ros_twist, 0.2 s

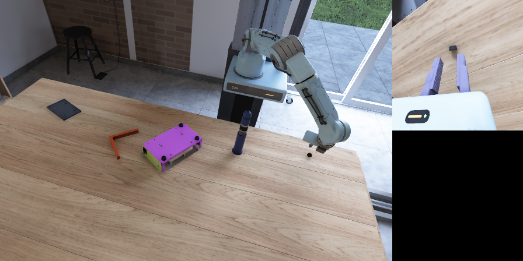R 475 365 79, -44 12 -89, 26 97 0, 27. Base. Camera 1322 -8 825, -71 -14 -69, -26 96 7

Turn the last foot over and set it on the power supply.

twist: {linear: {x: 0.011, y: -0.005, z: -0.014}, angular: {x: -0.18, y: -0.76, z: 0.00}}
gripper: {position: 0.027}
cmd_vel: {linear: {x: 0.000, y: 0.000}, angular: {z: 0.00}}
